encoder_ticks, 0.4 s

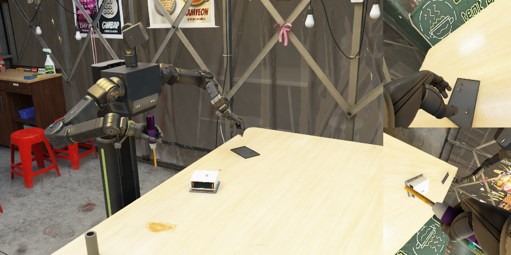R joints -24 60 31 123 -70 49 54, 455 -317 276, 93 14 -35, -19 97 -12, 0, tips 13 37 101, 18 42 104, 5 38 101, -10 40 102, -23 39 90. L joints 47 72 -70 120 30 -67 84, 477 318 109, 4 -3 -100, -92 -39 -2, 27, tips 12 -17 105, 19 -63 107, 5 -52 102, -8 -34 55, -18 -33 50. Torso joints 728. Base. Camera 1445 -1531 837, -54 78 -31, 83 55 -5
1771,2729,2396,3449,1250,2607,2661,0,13,37,101,18,42,104,5,38,101,-10,40,102,-23,39,90,2585,2863,1252,3417,2386,1281,3005,27,12,-17,105,19,-63,107,5,-52,102,-8,-34,55,-18,-33,50,728,0,0,2048

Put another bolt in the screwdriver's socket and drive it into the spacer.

1770,2731,2398,3450,1249,2608,2664,0,17,61,89,16,19,91,4,35,100,-10,40,102,-24,37,90,2584,2864,1251,3417,2386,1282,3005,60,13,10,103,13,-89,104,5,-35,65,-8,-34,55,-18,-33,50,728,0,0,2048
